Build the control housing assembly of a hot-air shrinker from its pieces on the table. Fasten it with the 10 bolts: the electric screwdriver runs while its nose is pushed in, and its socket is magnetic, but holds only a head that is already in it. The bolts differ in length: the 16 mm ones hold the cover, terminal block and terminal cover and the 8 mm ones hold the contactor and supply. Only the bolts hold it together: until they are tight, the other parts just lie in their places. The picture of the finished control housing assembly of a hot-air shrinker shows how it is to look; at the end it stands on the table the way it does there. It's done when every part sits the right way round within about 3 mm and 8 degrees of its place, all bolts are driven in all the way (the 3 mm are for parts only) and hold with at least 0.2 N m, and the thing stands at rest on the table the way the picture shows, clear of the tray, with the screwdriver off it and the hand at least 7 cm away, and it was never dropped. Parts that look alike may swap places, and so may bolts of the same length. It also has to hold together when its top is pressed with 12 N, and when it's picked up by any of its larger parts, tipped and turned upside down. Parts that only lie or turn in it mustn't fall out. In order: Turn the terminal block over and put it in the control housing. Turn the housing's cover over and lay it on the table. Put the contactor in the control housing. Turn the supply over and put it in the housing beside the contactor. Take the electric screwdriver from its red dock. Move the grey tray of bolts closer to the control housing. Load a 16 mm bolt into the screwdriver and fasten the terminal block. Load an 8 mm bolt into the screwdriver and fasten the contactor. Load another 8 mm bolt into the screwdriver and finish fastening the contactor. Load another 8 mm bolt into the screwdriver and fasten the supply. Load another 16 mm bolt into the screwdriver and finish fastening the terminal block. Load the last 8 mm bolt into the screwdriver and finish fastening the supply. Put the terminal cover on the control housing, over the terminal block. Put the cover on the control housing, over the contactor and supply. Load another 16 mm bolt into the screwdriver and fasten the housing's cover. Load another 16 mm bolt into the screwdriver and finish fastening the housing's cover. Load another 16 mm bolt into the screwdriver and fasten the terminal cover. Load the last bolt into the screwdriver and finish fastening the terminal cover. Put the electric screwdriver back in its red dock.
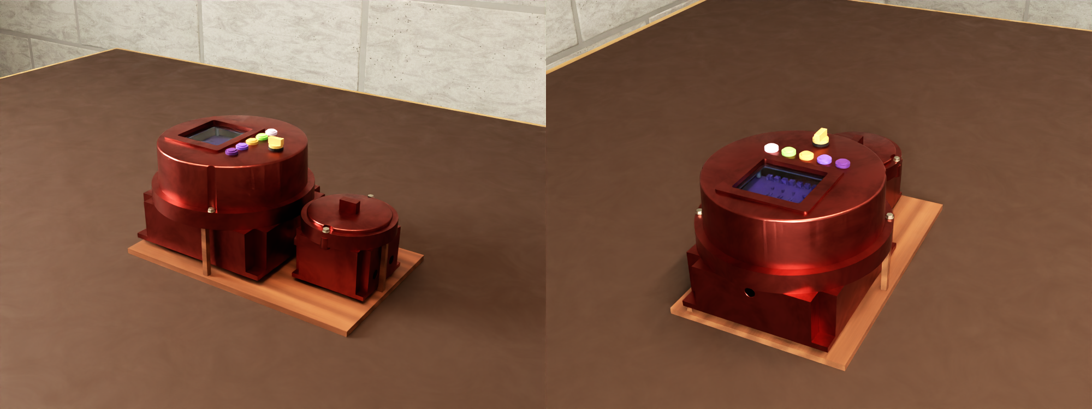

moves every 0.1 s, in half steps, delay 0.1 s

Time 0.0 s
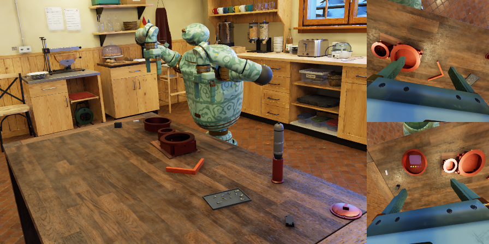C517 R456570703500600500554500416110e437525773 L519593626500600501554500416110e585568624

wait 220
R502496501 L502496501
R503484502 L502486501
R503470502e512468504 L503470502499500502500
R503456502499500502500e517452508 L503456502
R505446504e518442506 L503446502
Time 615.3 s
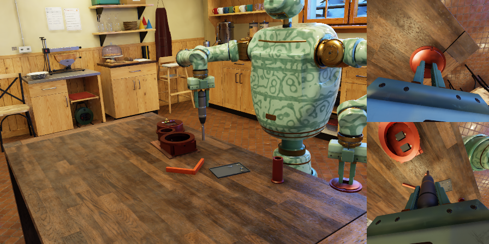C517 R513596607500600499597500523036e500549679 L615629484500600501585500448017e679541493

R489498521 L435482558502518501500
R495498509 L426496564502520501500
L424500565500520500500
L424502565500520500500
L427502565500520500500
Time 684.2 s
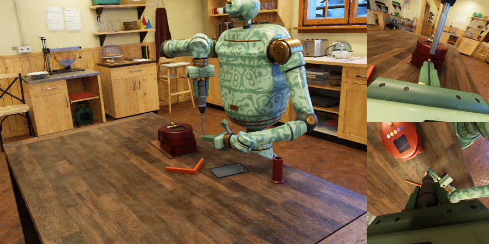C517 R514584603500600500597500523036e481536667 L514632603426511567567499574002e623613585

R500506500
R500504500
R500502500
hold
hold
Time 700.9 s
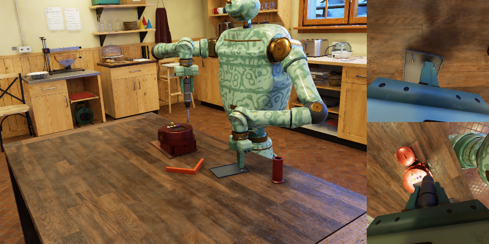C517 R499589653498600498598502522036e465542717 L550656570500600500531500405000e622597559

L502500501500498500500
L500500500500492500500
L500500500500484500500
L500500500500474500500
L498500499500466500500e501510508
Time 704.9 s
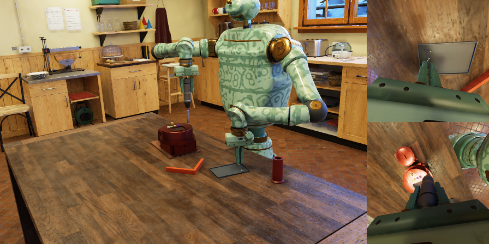C517 R499589653498600498598502522036e465542717 L550652574500600501400500496006e620594556

hold
hold
hold
hold
hold
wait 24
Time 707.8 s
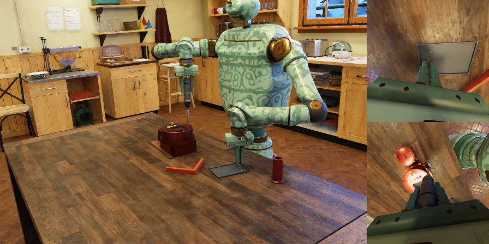C517 R499589653498600498598502522036e465542717 L550652574500600501400500496006e620594556

hold
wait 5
L501496498500504500500
L503492492500512500500
L504486482500526500494
L504480472500540500500
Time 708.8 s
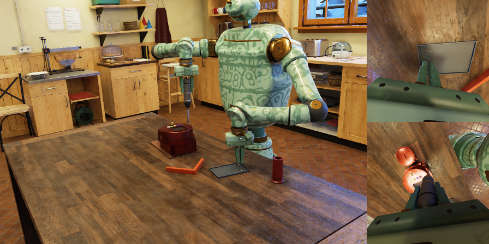C517 R499589653498600498597502522036e465542717 L550651573500600501400500503005e620593555

L505482468500546500500
L505490471502542501500
L503500480500530500500
L503512490500516500500
L501514496
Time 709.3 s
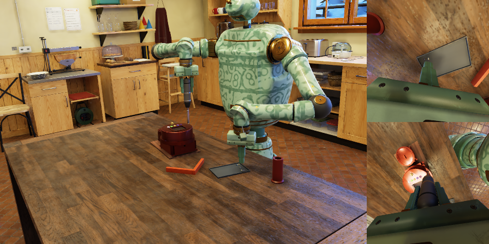C517 R500589653498600498598502522036e465542717 L551649566500600501407500536000e622589552

hold
hold
L502500501
hold
hold
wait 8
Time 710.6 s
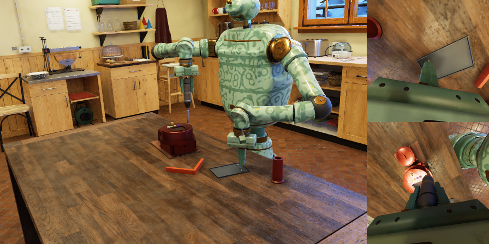C517 R499589653498600498598502522036e465542717 L551650566500600501407500537000e622590553

hold
hold
hold
hold
hold
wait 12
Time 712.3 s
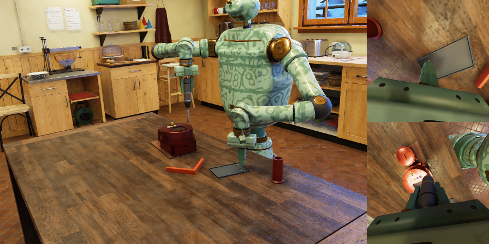C517 R499589653498600498598502522036e465542717 L551650566500600501407500537000e622590553

hold
hold
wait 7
L500502500
L502508501
L502516501
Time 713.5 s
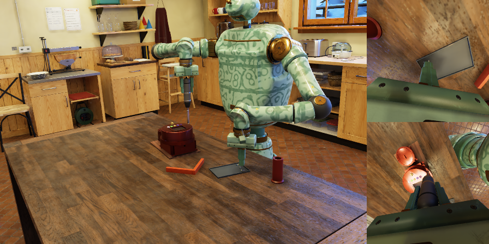C517 R499589653498600498598502522036e465542717 L551651566500600501407500537000e622590553

L502518501
L502516501497502500500
L500510500
L500506500
L500504500
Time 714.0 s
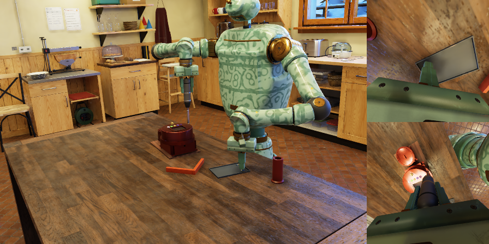C517 R499589653498600498598502522036e465542717 L551655566500600500407500538000e622592554

L500504500
L501504498
hold
L502500501
L499500502
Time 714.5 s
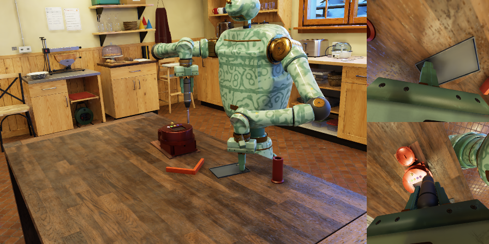C517 R499589653498600498598502522036e465542717 L551656565500600500407500538000e622592555

L495500504
L489500504
L487500507
L487500507
L486500505
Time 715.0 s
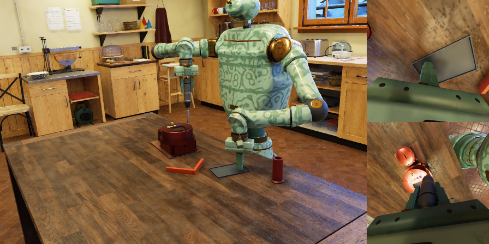C517 R499589653498600498598502522036e465542717 L548656567500600500407500538000e619593555

L486500505
L489496504
L492490504
L496480502
L502478501502502501500e501498498
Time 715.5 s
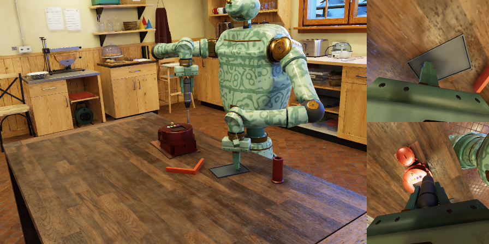C517 R499589653498600498597502522036e465542717 L545654568500600500407500538000e616593555

L503486500500510500500
L504494501500524500500
L506492499500544500500
L510490500500562500514
L512490501500580500508
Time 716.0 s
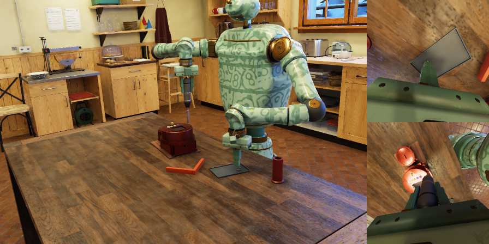C517 R499589653498600498597502522036e465542717 L547651567500600500424500564014e618592554

L514490501500588500500
L513490500500588500500
L513492500500578500500e511492496
L510498500500560500500
L507506501500540500500
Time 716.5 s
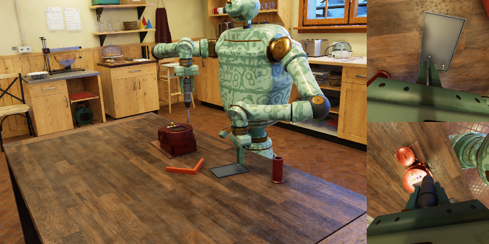C517 R499589653498600498598502522036e465542717 L550649567500600500486500599006e621589552

L504514501500522500500
L502518501
hold
L500502500500500500500
hold
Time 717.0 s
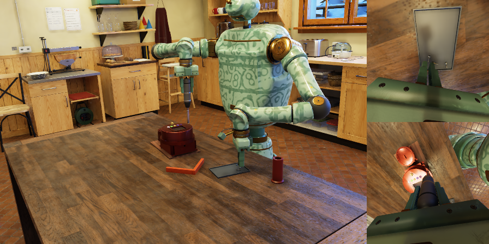C517 R499589653498600498598502522036e465542717 L550652567500600500496500600006e621590553

hold
hold
hold
hold
hold
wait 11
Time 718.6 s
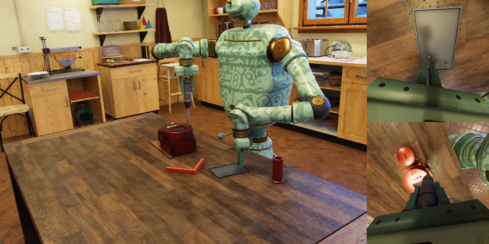C517 R499589653498600498598502522036e465542717 L550652567500600500496500600006e621590553

hold
hold
hold
hold
hold
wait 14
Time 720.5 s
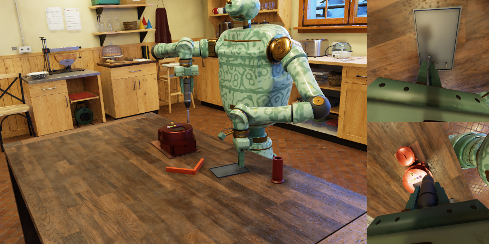C517 R499589653498600498598502522036e465542717 L550652567500600500496500600006e621590553

hold
hold
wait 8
R500498500
R502502501
R502506501
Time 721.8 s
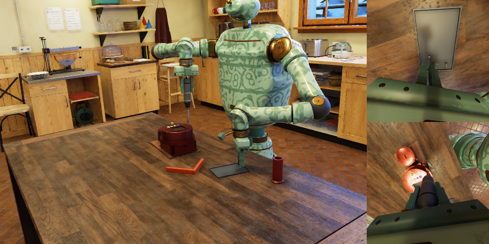C517 R499589653498600498598502522036e465542717 L550652567500600500496500600006e621590553

R502508501
R500508500
R500506500
R502506501
R502508501
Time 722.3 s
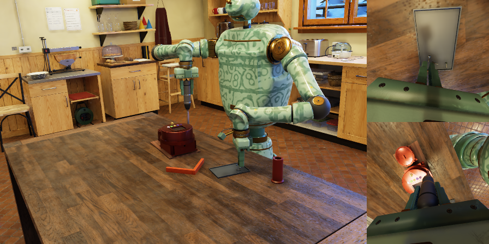C517 R499592653498600498598502522036e465544717 L550652567500600500496500600006e621590553

R503510500
R501508498
R498506499
R498504499
R498504499
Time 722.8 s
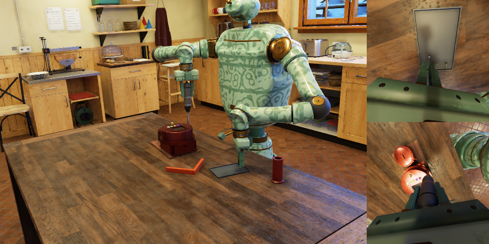C517 R499595653498600498598502522036e465546717 L550652567500600500496500600006e621590553

R500502500
R500502500
R502502501
hold
R500500503
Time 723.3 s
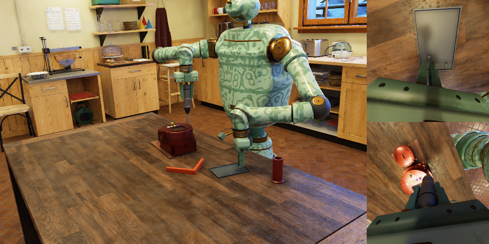C517 R499596652498600498597502522036e465548717 L550652567500600500496500600006e621590553

R499502502
R500504500
R502504501
R502504501
R502502501
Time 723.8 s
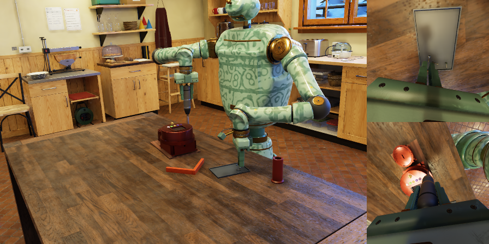C517 R499598652498600498598502522036e465549717 L550652567500600500496500600006e621590553

R500500500
hold
hold
R502498501
hold
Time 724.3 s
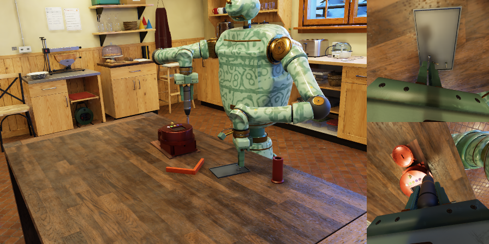C517 R499598652498600498598502522036e465549717 L550652567500600500496500600006e621590553

hold
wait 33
R502500501 L502502501
R502506501 L500508503500496500500
R500510500 L499514502500492500500
R499508502 L497518500500490500500
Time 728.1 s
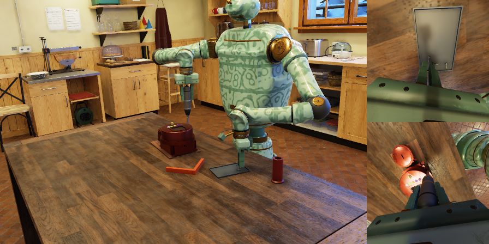C517 R499599652498600498597502522036e465550717 L550654568500600501493499600006e621591553

R499506502 L497516500500492500500
L500510500
R502504501 L502506501
L502508501
L502508501
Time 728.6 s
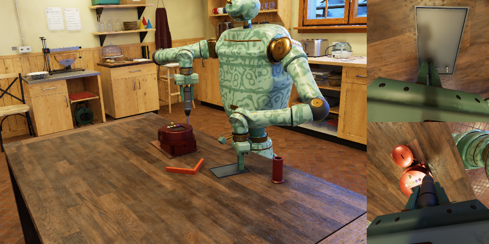C517 R499599652498600497597503522036e465550717 L550656568500600501490499599006e620592554

L502510501
L502510501
R499504502 L500506500
hold
hold
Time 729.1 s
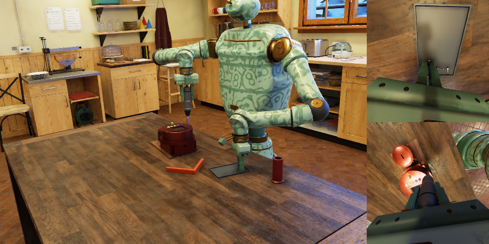C517 R499599653498600497597502522036e466550718 L550658568500600500490500599006e620592555

hold
R502504501502500501500
hold
hold
hold
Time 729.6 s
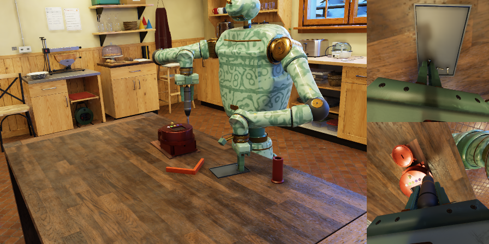C517 R499599653498600497597503522036e465550717 L550658568500600500490500599006e620592555

hold
hold
hold
R499504502
hold
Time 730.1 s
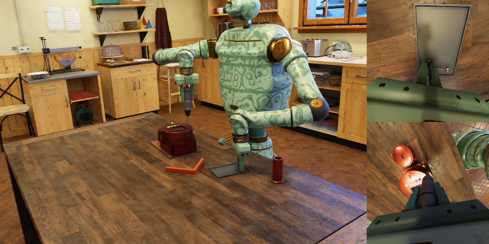C517 R499599653498600497597503522036e466550717 L550658568500600500490500599006e620592555

R500504500
R501504498
hold
R500502503
hold
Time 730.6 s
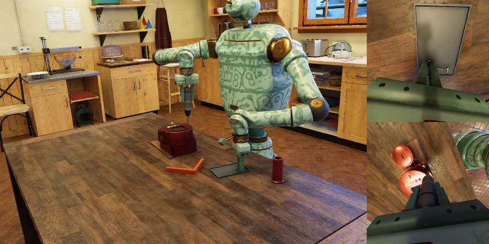C517 R499599652498600498597503522036e465550717 L550658568500600500490500599006e620592555

R498504503
hold
R497502500
R498502499
hold
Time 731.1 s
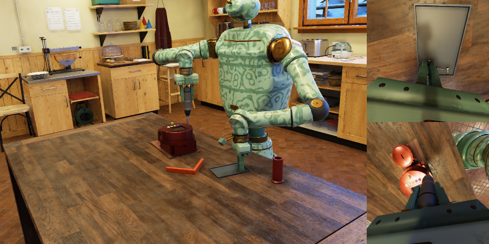C517 R499599652498600498597502522036e466550717 L550658568500600500490500599006e620592555

hold
R500502503
hold
hold
R500504500
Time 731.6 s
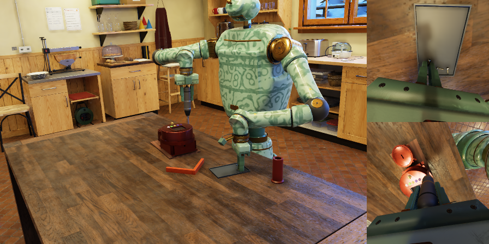C517 R499599653498600497597503522036e465550718 L550658568500600500490500599006e620592555

hold
hold
hold
R499506502 L498500499
R499508502
